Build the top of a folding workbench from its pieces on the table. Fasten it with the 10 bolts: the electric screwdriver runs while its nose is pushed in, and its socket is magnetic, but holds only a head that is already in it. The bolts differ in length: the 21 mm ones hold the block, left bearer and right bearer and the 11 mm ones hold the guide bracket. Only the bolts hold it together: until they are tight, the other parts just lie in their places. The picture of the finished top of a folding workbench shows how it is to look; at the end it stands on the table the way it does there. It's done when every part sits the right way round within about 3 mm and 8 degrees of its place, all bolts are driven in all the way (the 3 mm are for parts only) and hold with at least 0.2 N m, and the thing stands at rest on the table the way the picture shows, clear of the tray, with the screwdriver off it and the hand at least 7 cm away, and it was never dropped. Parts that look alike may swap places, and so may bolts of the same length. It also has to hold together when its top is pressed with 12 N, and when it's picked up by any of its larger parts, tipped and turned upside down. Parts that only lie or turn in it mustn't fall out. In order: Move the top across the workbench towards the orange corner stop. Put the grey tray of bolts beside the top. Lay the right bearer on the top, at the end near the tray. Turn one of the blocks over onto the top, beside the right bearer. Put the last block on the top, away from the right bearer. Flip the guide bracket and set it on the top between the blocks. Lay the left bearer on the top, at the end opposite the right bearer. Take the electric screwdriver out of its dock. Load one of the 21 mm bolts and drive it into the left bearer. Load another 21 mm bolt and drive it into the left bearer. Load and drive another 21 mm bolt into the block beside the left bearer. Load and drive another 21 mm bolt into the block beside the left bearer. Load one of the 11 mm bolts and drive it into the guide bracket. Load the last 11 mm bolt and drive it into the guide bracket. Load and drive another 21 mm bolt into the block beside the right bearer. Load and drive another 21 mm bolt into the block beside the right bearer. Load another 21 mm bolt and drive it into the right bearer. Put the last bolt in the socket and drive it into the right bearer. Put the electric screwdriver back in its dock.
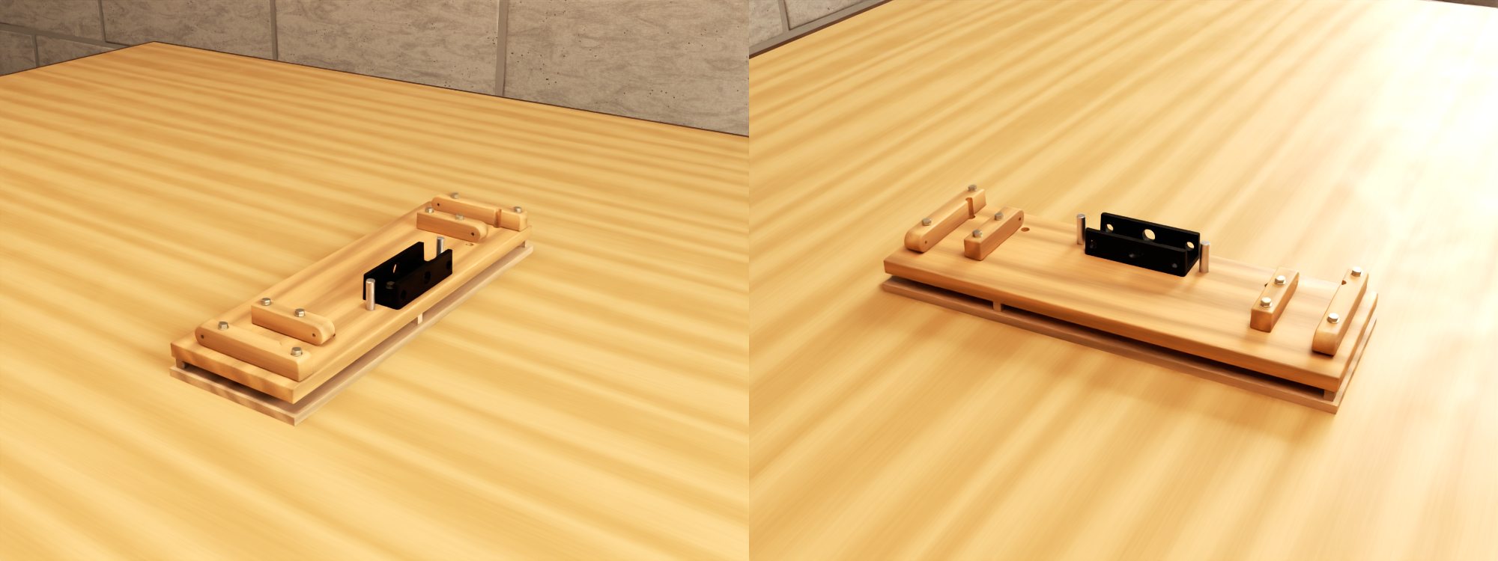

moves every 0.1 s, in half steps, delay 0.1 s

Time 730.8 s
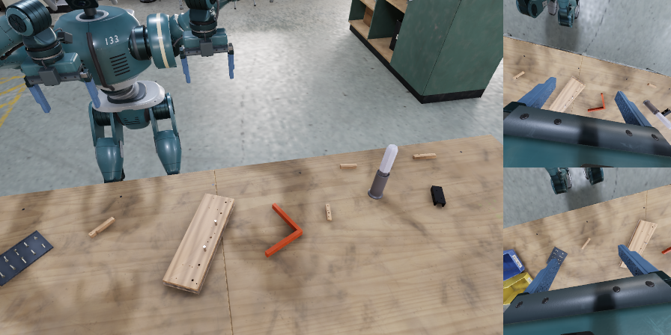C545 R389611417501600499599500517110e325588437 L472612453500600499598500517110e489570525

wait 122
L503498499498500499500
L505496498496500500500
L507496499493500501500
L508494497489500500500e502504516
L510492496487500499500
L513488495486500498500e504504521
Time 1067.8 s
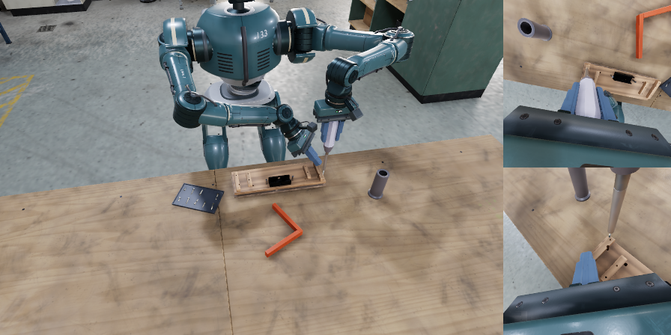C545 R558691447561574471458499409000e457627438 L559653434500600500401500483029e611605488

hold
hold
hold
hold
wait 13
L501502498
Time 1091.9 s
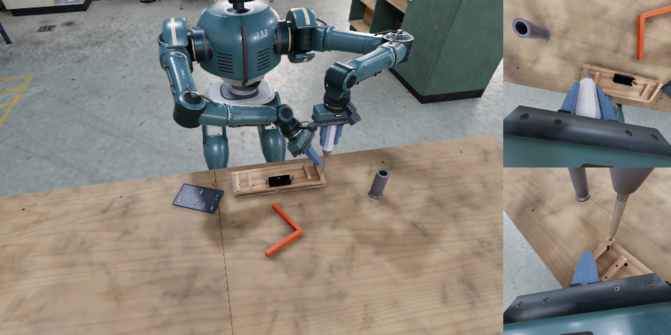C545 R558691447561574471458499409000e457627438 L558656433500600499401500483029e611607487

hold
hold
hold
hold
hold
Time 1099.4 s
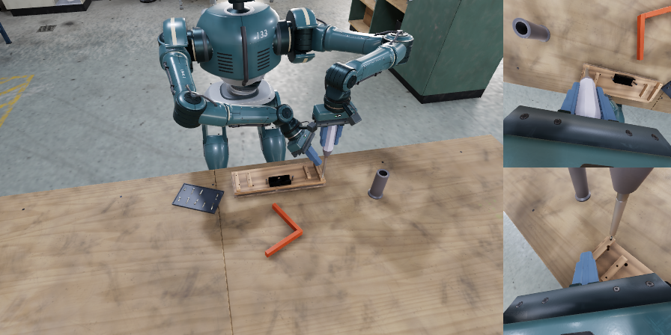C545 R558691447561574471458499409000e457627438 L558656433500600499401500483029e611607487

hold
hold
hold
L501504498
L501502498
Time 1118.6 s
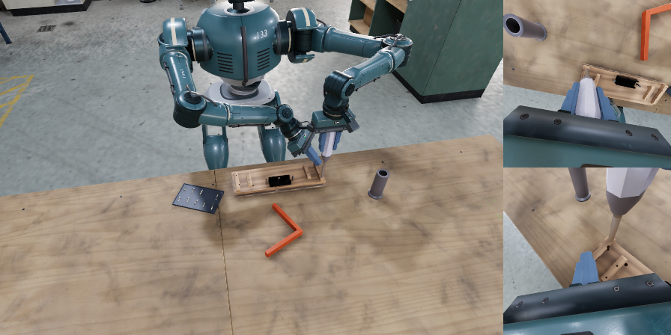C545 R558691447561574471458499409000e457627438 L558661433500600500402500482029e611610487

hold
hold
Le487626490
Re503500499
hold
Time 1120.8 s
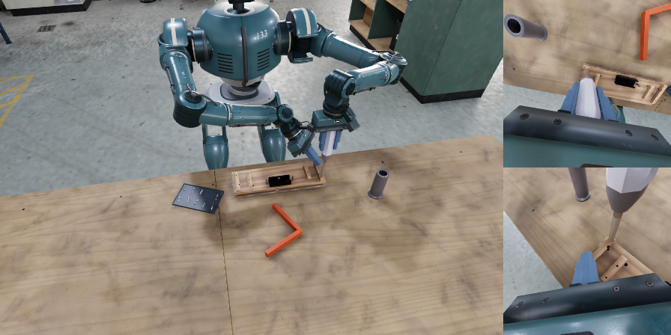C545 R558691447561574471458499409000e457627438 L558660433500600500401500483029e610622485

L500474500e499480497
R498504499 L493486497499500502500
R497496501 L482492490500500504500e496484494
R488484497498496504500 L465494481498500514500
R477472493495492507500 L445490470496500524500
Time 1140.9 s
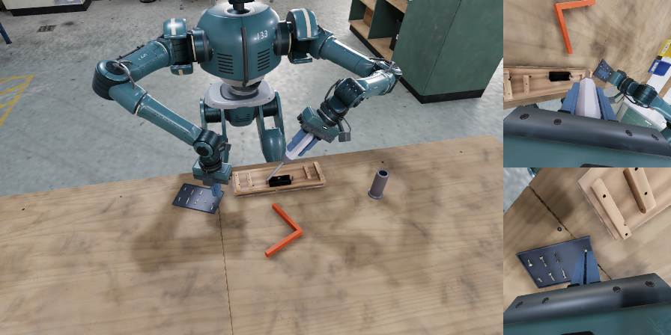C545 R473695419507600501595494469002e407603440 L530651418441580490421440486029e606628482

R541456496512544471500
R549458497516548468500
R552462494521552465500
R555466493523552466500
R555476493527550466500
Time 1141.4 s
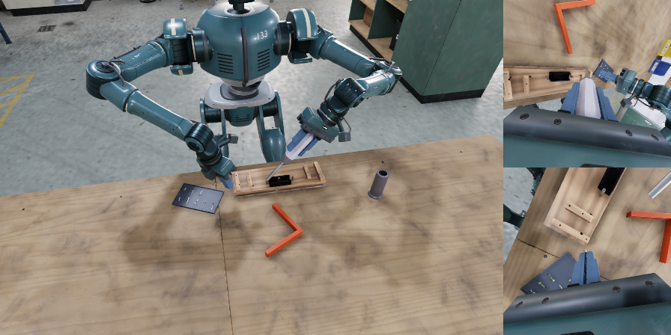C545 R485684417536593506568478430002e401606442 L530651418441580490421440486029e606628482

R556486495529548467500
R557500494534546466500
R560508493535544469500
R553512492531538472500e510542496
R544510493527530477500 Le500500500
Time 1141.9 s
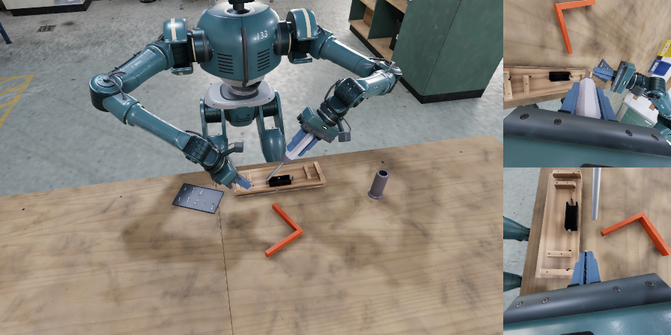C545 R500684415564576511528490405002e402617441 L530651418441580490421440486029e606628482

R531508493520522483500e507532499
R520508498515514489500
hold
R504502502501502498500
R500500500
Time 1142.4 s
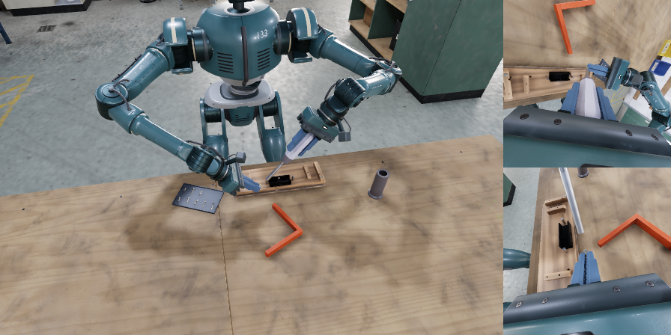C545 R505685414572568511517499401002e403622441 L530651418441580490421440486029e606628482

hold
hold
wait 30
L496502500
L489510500
L483516499
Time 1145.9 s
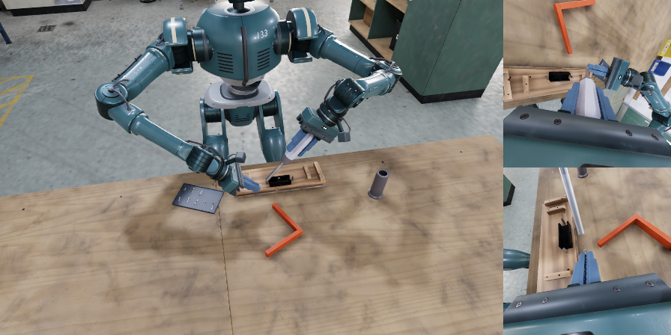C545 R505685414572568511517499401002e403621441 L529652418441580490421440486029e606628481

L482520497
L484518497
L488512497
L492506499
L496506498
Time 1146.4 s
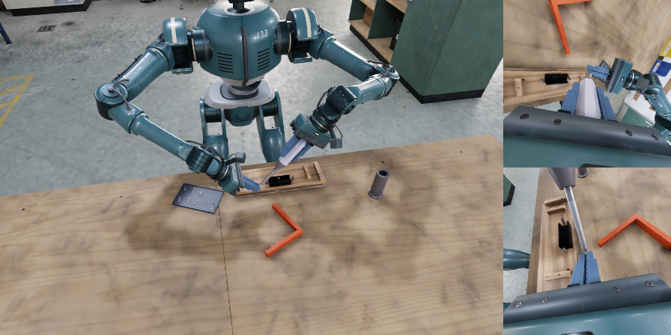C545 R505685414572568511517499401002e403621441 L525656417441580490421440486029e604630480

L498504499
R500498500 L500504500
L497502501
hold
hold
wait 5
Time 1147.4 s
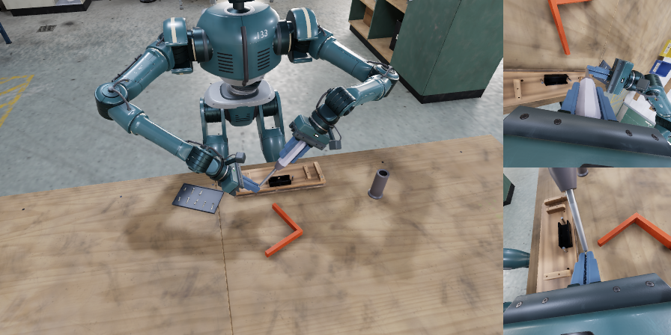C545 R505685414572569511517499401002e403621441 L525656417441580490421440486029e604631480

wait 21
L502500501
L504496502
hold
L501496503
L499498502
L497500501
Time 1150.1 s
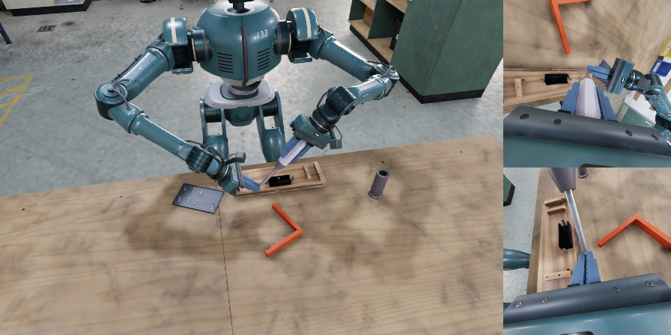C545 R505685414572568511517499401002e403621441 L525656418441580490421440486029e604630480

L496502500
L497504501
hold
hold
hold
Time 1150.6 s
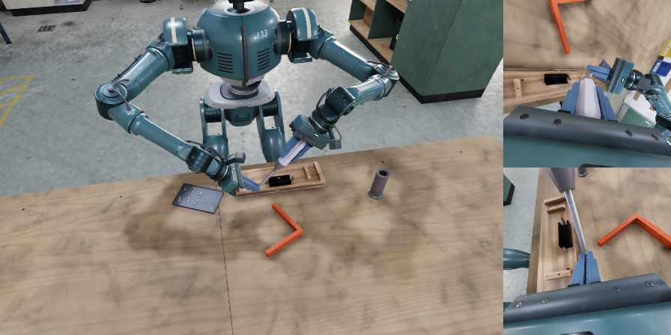C545 R505685414572569511516499401002e403621441 L525656418441580490421440486029e604631480

L498500499
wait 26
L496504500
L494506500
L492508499
L490510498
L488512497
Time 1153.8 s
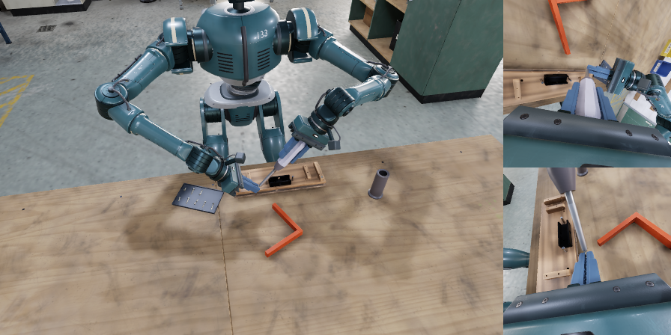C545 R505686414571569511516499401001e403621441 L524657417441580490421440486029e604631480

L489512500
L494508500
L496502500
L497500501
L500498500
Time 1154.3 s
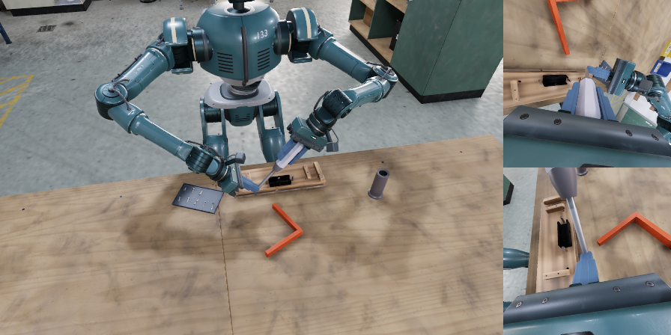C545 R505685414571569511516499401000e403621441 L524658417441580490421440486029e603631480

L500496500
L502496501
hold
L499498502
hold
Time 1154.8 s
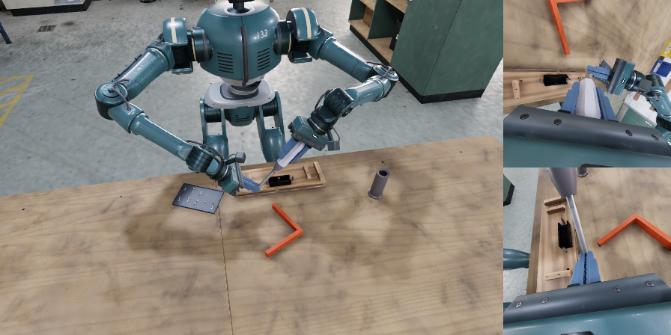C545 R505685414572569511517499401002e403621441 L524657417441580490421440486029e604631480

hold
hold
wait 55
R502500501500500500515
R502500501500500500511
hold
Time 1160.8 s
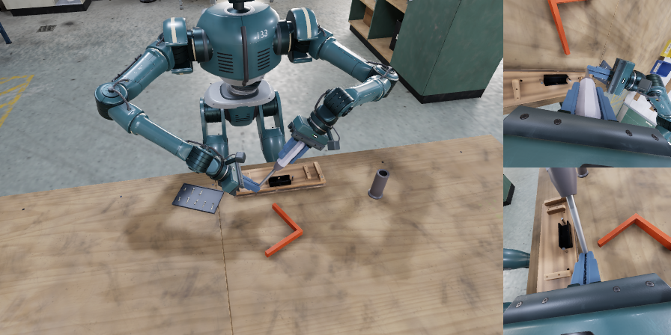C545 R505685414572569511516499401008e403621441 L524657418441580490421440486029e604631480

hold
R497500501
R494496500 L503494499
R489492500 L506490500
R486486498 L510486502
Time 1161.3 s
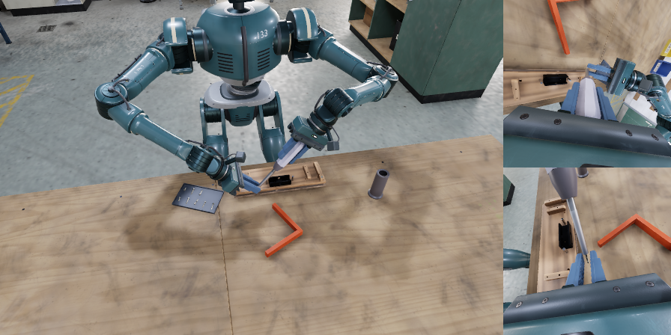C545 R505684414572569511517499401013e402621441 L524657417441580490421440486029e604631480

R482484497 L510484502
R484484496 L508486501
R492490499500502500503 L507488503
R504494506500506506500 L512490512501500498500
R515494517497514512496 L521490522500500496500
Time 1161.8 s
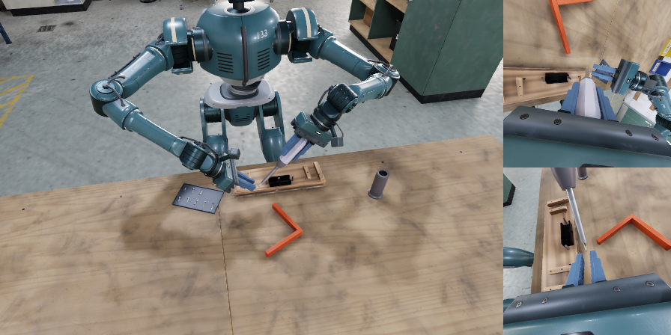C545 R501681414572569510515499401016e400618442 L527654418441580490421440486029e605629481

R528490527495522517500 L533490535501500492500
R532488533496528520500 L539490540503500488500
R521490522496520514500e541432491 L527492529
R507496509500508506500e505498498
R498502499e480544500
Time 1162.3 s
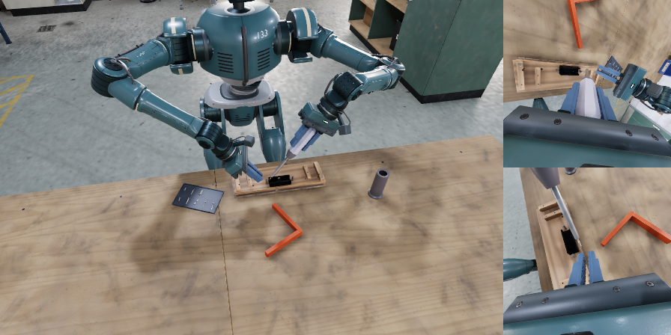C545 R507679420563578496499496400007e407603440 L534652426447584491417446485029e610627486

Re477554503
Re481554505
Re482556507
R500498500500500500503e486554507 L500496500e500498500
R511498515500512506503e502540501 L516496518501500492500
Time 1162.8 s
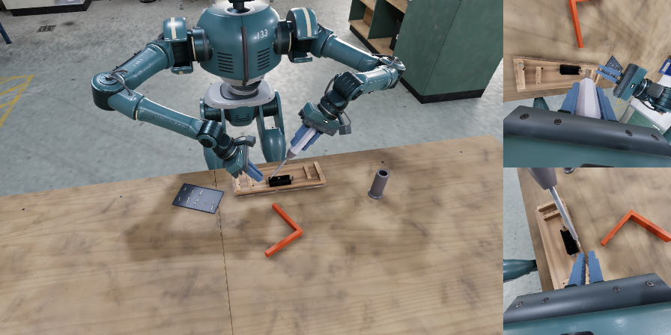C545 R507679419562578497499497400008e402618441 L534653426447584491417446485029e610628486

R528492531496528514497e531516489 L538488540501500481500
R543496546496538520496 L554490557505500472500
R552498548497544518500e581502473 L564484564508500460500
R556510552499548513495 L569488568509502452500
R557526556502550505500 L563494561508502449500
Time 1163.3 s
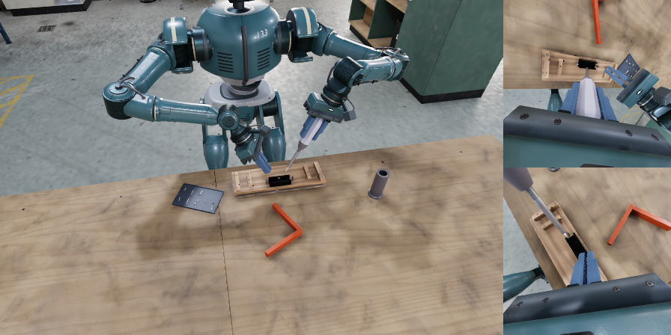C545 R516678429548585479471493405000e418621436 L545650438469595495406469483029e614619492

R555540556506548502500 L552500548508500456500
R549548549507542499500 L536506533506500466500
R539548540508534497500e568544505 L521512522505500478500
R527542529506522496500 L511514511
R517536516503514497500 L505512504
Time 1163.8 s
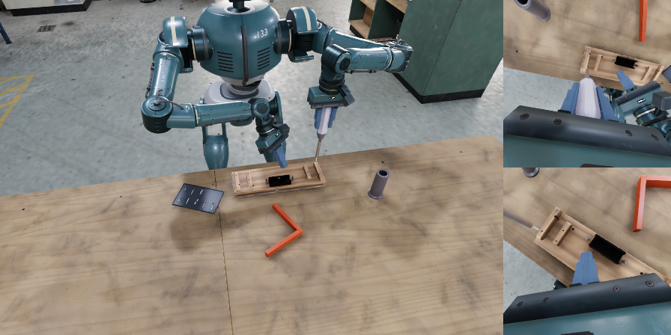C545 R529689441538587468439498421000e438632436 L556652448500600500401500483029e614617491

R510528508
R503522503
R499512502
R500506500
R500502500
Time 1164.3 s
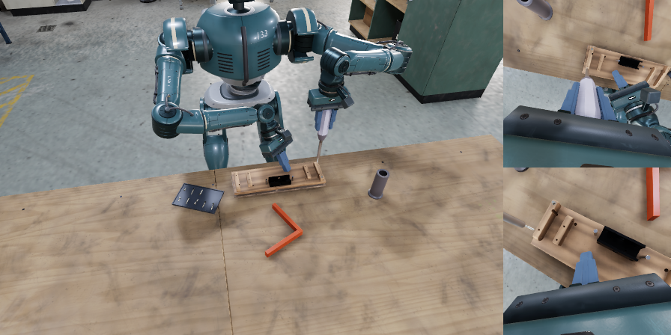C545 R531695443538587467435499424000e439635437 L556653448500600500401500483029e615617492

hold
hold
hold
hold
hold
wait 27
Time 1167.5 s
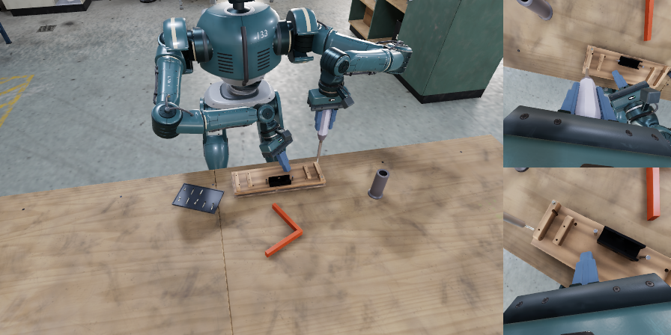C545 R531695443538587467435499424000e439635437 L556653448500600500401500483029e615617492

hold
hold
hold
hold
hold
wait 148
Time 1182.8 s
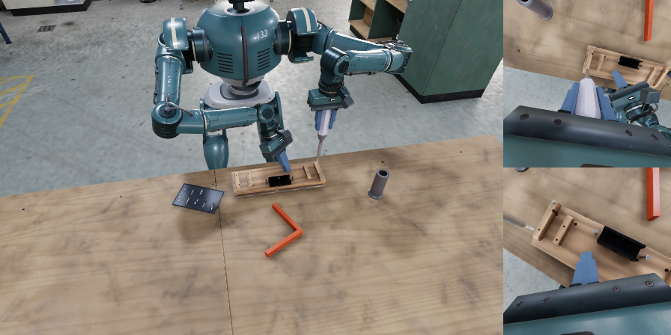C545 R531695443538587467435499424000e439635437 L556653448500600500401500483029e615617492

L499500497
L500502496
L502504496
L502504496
L501504498
L500504500
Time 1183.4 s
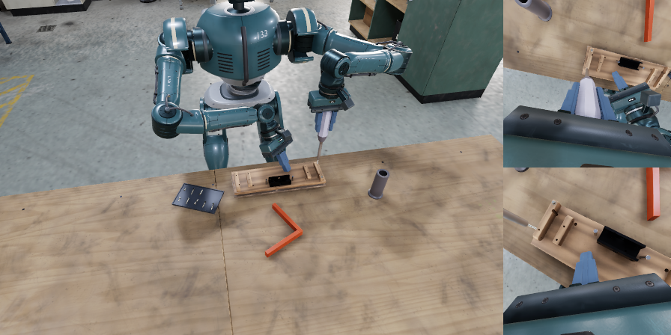C545 R531695443538587467435499424000e439635437 L556654447500600500401500483029e614618492

L500504500
L500504500
L500506500
L500506500
hold
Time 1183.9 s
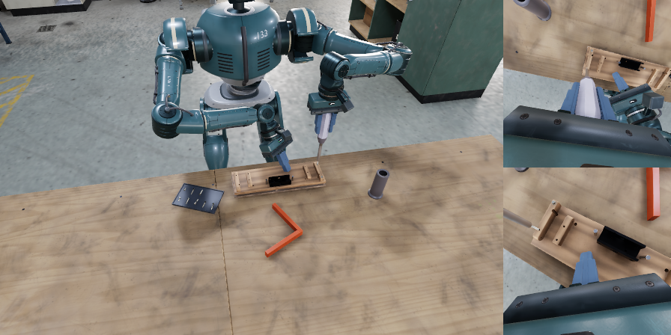C545 R531695443538587467435499424000e439635437 L556655447500600500401500483029e615618492

L500504500501500498500
hold
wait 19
L500500500
L500496500
L500494500
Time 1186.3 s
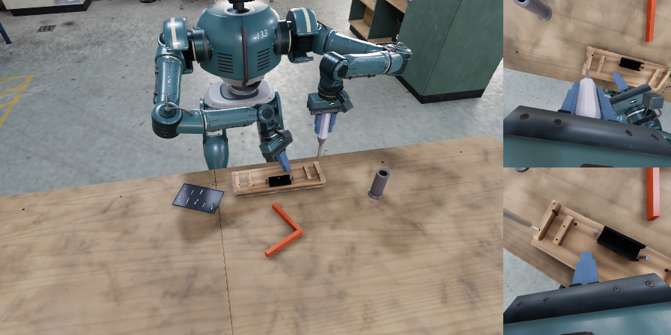C545 R531695443538586467435499424000e439635437 L556655447500600500401500483029e614618491

L500492500
L500496500
L500502500
L500504500
L500504500
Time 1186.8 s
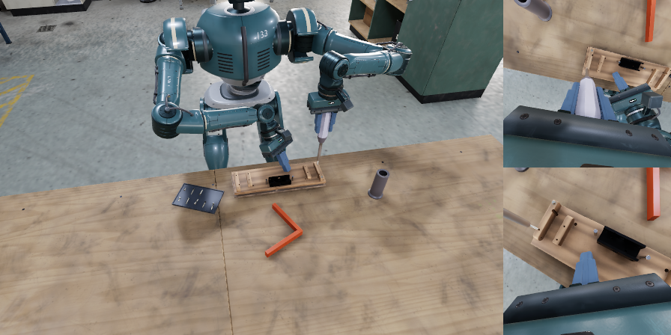C545 R531695443538587467435499424000e439635437 L556655447500600500401500483029e614618491

L500504500
L500504500
hold
hold
hold
hold
hold
hold
L500504500
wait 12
L500502500
L498498499
L498496499
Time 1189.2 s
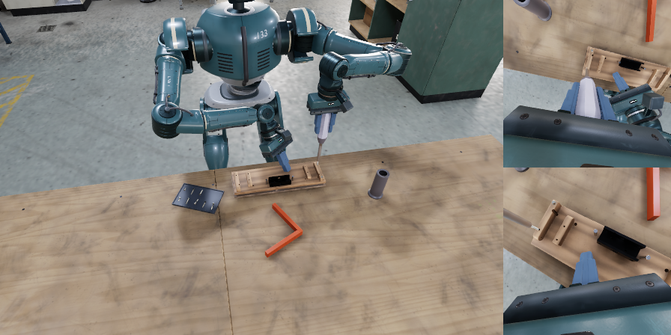C545 R531695443538586467435499424000e439635437 L556655447500600500401500483029e614618491

L500492500
hold
L500498500
L500504500
L501506498
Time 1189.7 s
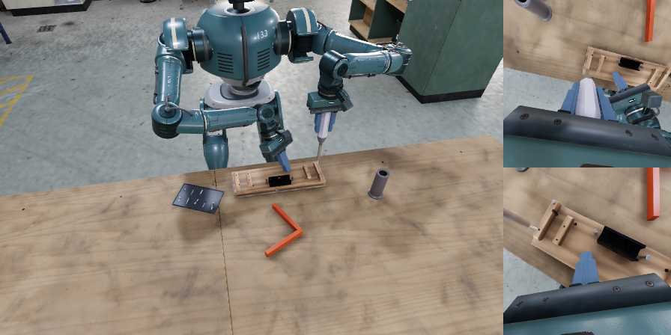C545 R531695443538587467436499424000e439635437 L556655447500600500401500483029e614618491

L501504498
L500504500
hold
hold
hold
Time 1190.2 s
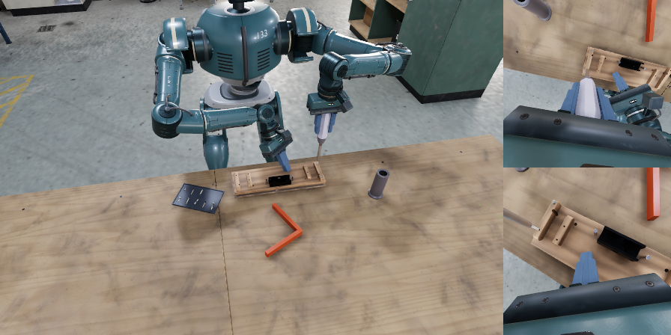C545 R531695443538586467436499424000e439635437 L556655447500600500401500483029e614619491

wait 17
L500502500
L500498500
L500494500
L501492498
hold
L500498500
L499502502
L500504500
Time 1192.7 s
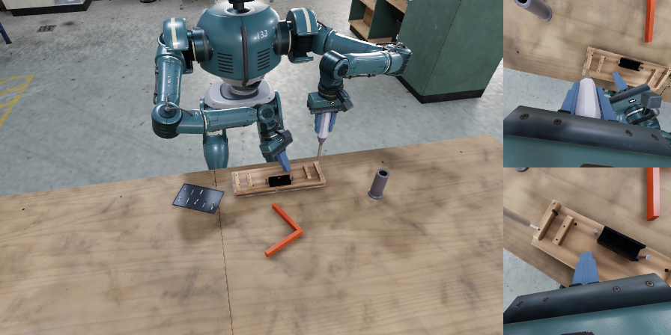C545 R531695443538587467436499424000e439635437 L556655447500600500401500483029e614618491

L500506500
L500506500
hold
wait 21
L500502500
L502500501
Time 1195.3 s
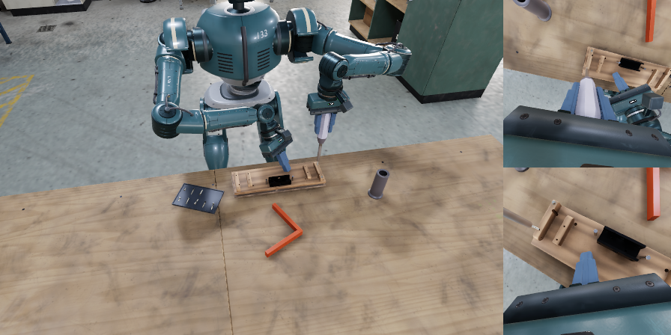C545 R531695443538586467436499424000e439635437 L556655447500600500401500483029e614619491

L502496501
L501492503
L499488502
L498486504
L498488504
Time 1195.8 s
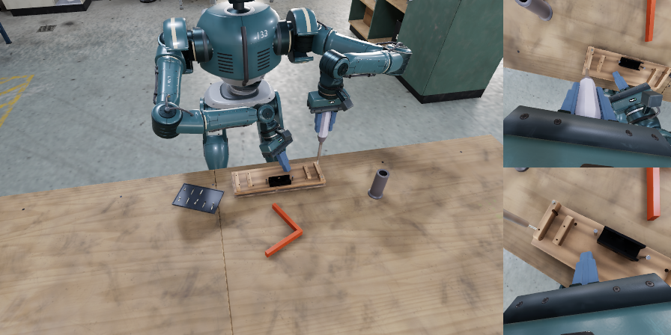C545 R531695443538587467436499424000e439635437 L556654448500600500401500483029e614618491

L498492504
hold
hold
hold
hold
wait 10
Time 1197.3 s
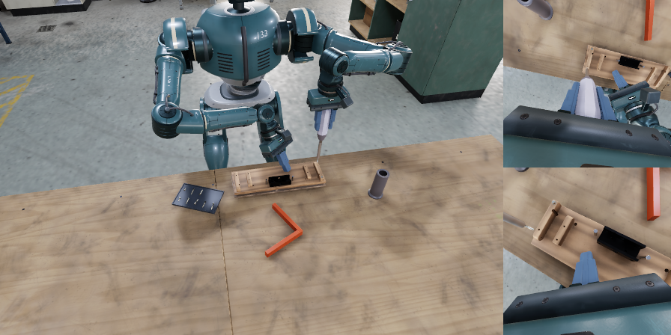C545 R531695443538587467436499424000e439635437 L556653448500600500401500483029e614618491

hold
hold
hold
hold
hold
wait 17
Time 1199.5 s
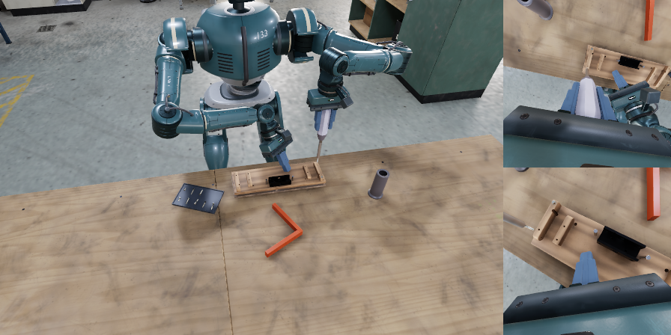C545 R531695443538587467436499424000e439635437 L556653448500600500401500483029e614618491

hold
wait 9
L501500498
L500502496
L500504494
L500504496
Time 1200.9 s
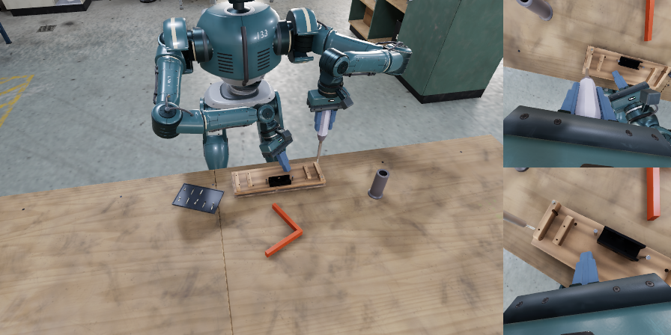C545 R531695443538587467436499424000e439635437 L556654447500600500401500483029e614618491

L499504497
L500506500
L500506500
L500504500
L500504500
